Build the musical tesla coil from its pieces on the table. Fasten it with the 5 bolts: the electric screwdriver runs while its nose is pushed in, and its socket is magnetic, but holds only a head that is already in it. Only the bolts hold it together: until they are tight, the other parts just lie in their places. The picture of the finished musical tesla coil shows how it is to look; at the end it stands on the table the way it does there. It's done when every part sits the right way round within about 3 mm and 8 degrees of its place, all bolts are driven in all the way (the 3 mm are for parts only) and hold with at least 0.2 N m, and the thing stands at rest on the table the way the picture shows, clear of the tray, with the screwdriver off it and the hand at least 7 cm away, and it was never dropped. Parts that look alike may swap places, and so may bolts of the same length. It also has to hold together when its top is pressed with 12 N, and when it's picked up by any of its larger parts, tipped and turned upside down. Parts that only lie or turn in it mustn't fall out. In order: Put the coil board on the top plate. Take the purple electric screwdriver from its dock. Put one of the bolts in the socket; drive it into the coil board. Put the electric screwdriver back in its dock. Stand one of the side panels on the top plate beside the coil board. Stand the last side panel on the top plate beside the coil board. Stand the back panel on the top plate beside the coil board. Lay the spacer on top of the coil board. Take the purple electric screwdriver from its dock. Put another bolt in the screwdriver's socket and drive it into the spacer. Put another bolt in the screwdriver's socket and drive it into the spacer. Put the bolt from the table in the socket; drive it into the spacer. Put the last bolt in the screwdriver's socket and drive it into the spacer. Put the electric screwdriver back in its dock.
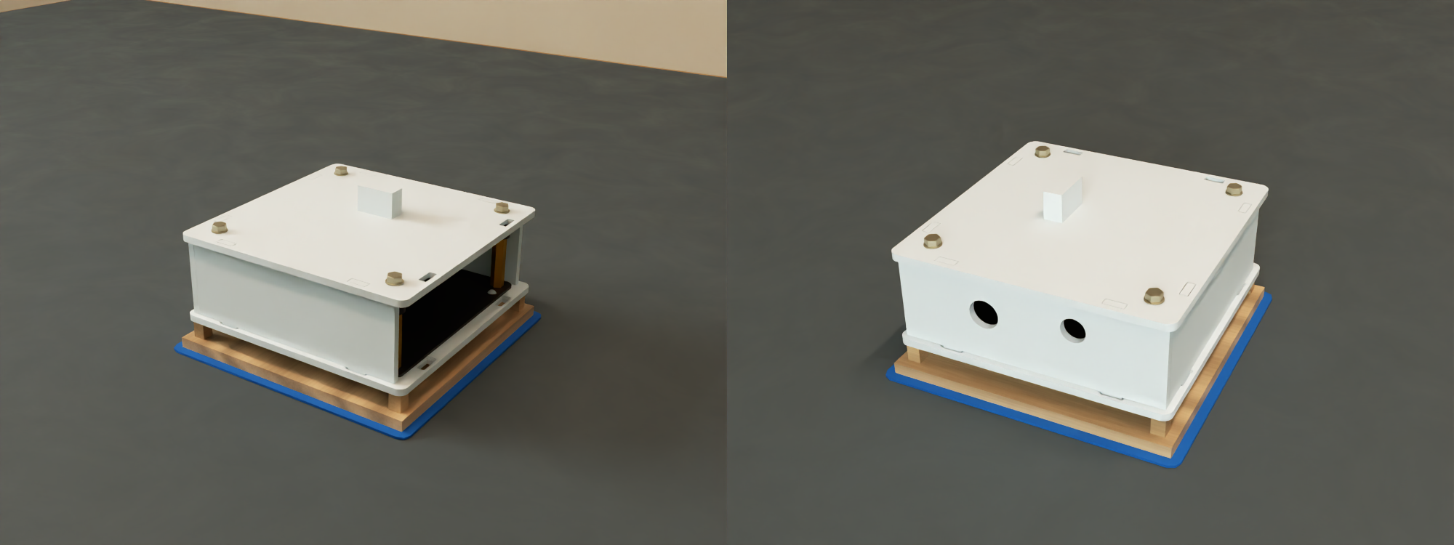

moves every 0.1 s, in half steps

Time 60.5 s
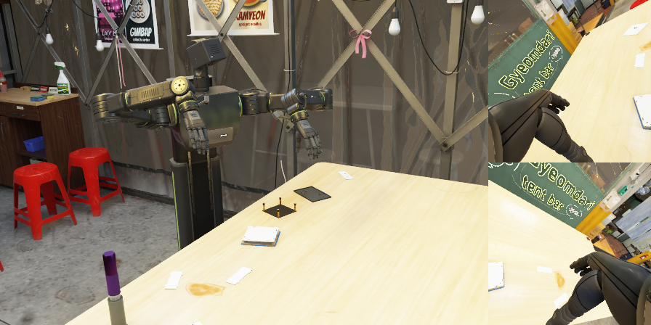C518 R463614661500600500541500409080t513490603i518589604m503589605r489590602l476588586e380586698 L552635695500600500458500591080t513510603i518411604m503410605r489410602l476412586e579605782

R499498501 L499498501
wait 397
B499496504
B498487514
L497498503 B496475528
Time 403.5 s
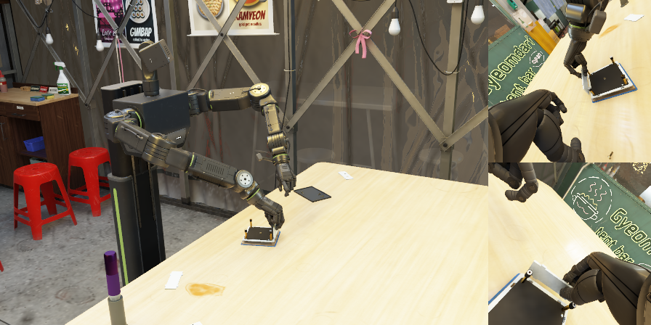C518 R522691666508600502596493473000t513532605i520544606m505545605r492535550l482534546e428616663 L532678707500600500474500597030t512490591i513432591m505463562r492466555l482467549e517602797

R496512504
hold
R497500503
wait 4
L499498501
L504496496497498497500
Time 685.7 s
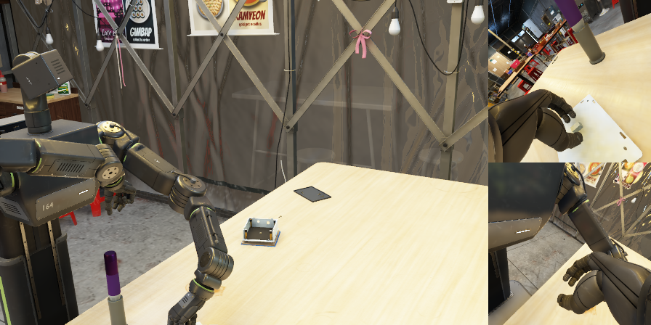C518 R410629573472596510538501593020t512522604i520556605m505556605r491534555l482533550e369564494 L455700532500600500588500547024t513479605i519443606m505442605r492467555l482467550e455634607

L499512501
L499506501
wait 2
Li501500500
hold
Lt500499500
Lt500495500i500505500m500505500
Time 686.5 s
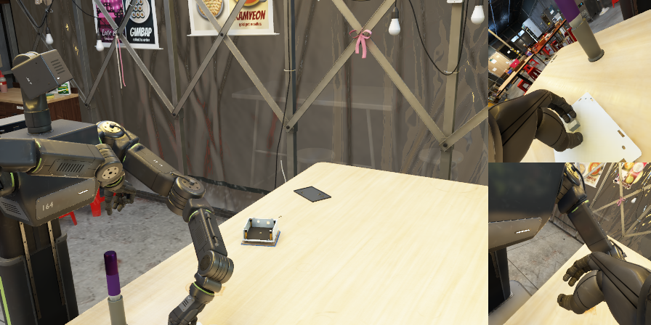C518 R410629573472596510538501593020t512522604i520556605m505556605r491534555l482533550e369564494 L455701532500600500588500547024t513479605i520443605m505442605r492467555l482467550e454635606

Li500506500
Lt500495500m500505500
Lt500495500i500506500m500505500
Lt500495500i500506500m500505500
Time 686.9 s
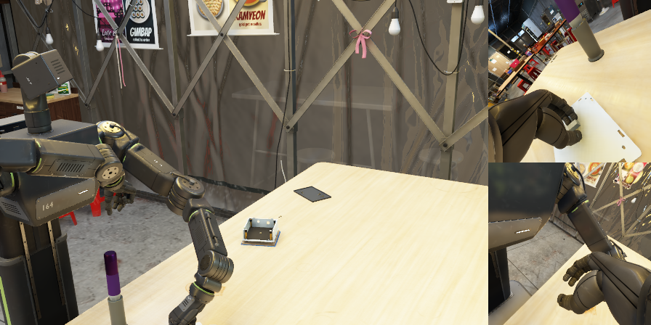C518 R410629573472596510538501593020t512522604i520556605m505556605r491534555l482533550e369564494 L455701532500600500588500547015t513476605i520449606m505448605r492467555l482467550e454635606

Lt500494500i500506500m500505500
Lt500494500i499505500m500505500
Lt500494499i499501499m500506499
Lt500494499m500500499
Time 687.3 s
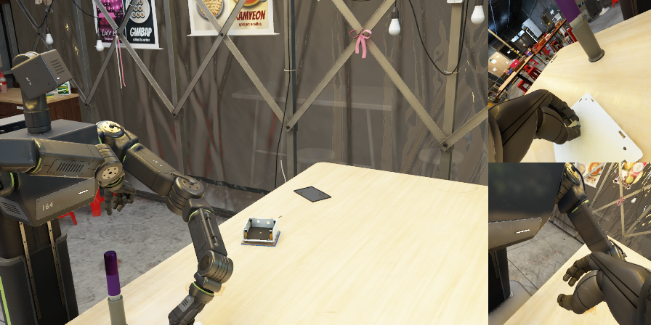C518 R410629573472596510538501593020t512522604i520556605m505556605r491534555l482533550e369564494 L455701531500600500588500547005t513471605i520453606m505453606r492467555l482467550e454635606

Lt500495498i499505498m500502498
Lt500491497i499508498m500505498r500499498l500500498
Lt501491497i499509498m500506498r500500497l501500498
L497496503
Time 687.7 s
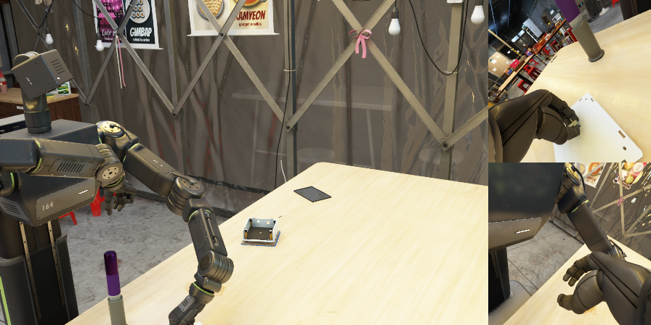C518 R410629573472596510538501593020t512522604i520556605m505556605r491534555l482533550e369564494 L455701531500600500588500547004t513469605i520453606m505453606r492466554l482467549e454635606

L498492504r500500498l501500498
L498482504t501490497r500500498
L498468504i498506498r500500498l500500498
L499454501r500500498l500500498
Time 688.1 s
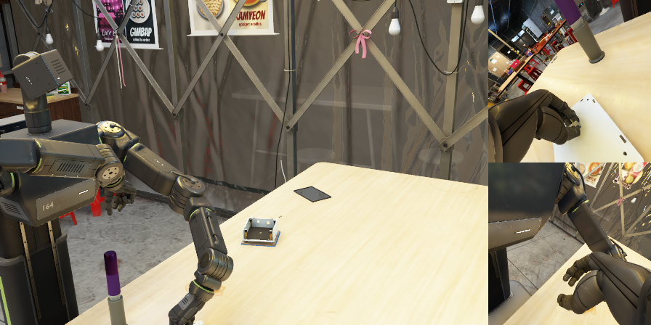C518 R411629573472596510538501593020t512522604i520556605m505556605r491534555l482533550e369564494 L455699532500600500588500547004t513470605i521454606m505453605r492467551l483467547e455634608

L500442500r500500498
L499432499r500500498l500500498
L500430497r500500498
L499440499l500499498e517468503
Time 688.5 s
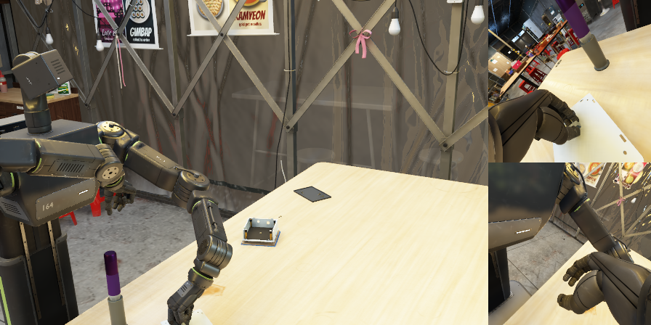C518 R410629573472596510538501593020t512522604i520556605m505556605r491534555l482533550e369564494 L455690531500600500588500548004t513470605i520454606m505453605r492467549l482467545e458631610

L499454501r499499499
hold
L497484503501500501500l500499499
L497494503r500499499
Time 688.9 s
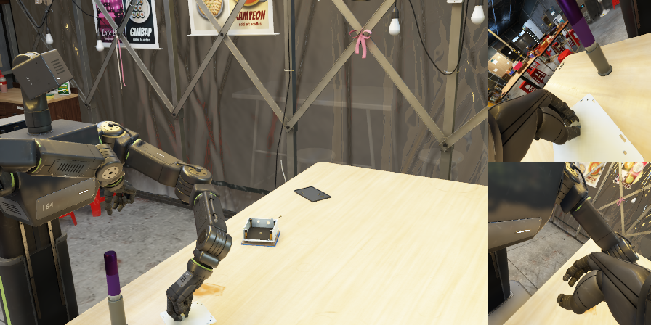C518 R410629573472596510538501593020t512522604i520556605m505556605r491534555l482533550e369564494 L455684531500600500588500548004t513470605i520454606m505453605r491466548l482466543e460627611

hold
Lr500499499
Lr500499499
hold
Lr500499500
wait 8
Li499505498
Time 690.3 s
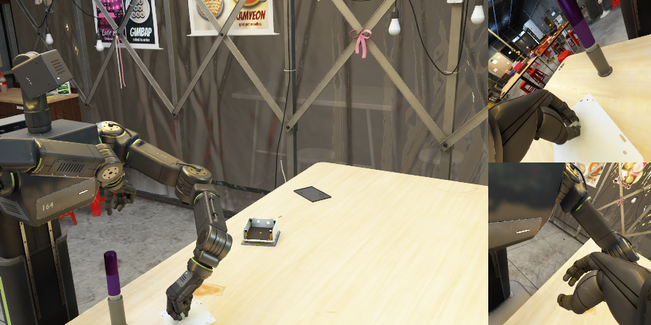C518 R410629573472596510538501593020t512522604i520556605m505556605r491534555l482533550e369564494 L455684531500600500588500547004t513470605i520454606m505453605r492464547l482465543e460627610

hold
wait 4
L499498501
Lt502489497
hold
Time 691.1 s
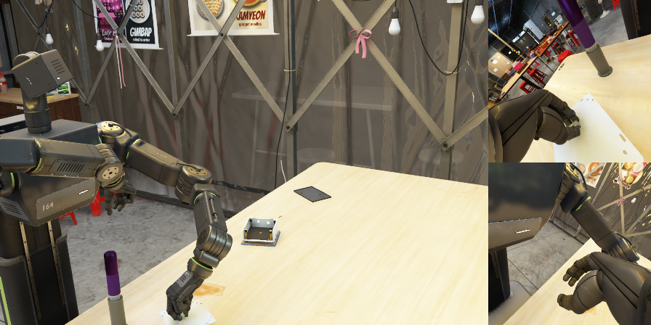C518 R410629573472596510538501593020t512522604i520556605m505556605r491534555l482533550e369564494 L455684531500600500588500548004t513470605i520454606m505453605r492464547l482465543e460627610

hold
hold
hold
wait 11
B498504500
